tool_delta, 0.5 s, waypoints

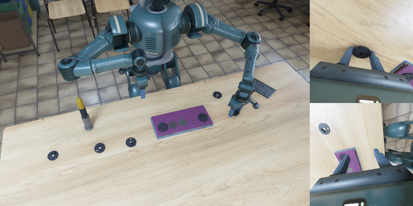R -62 852 793, 1 100 0, -26 1 96, 72. L 454 1018 784, 0 100 0, -85 0 -53, 50. Base. Camera 1031, 1 77 64, 100 -1 0

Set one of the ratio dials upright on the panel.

R475491473505482515462 L499501478499499500490 B500500500
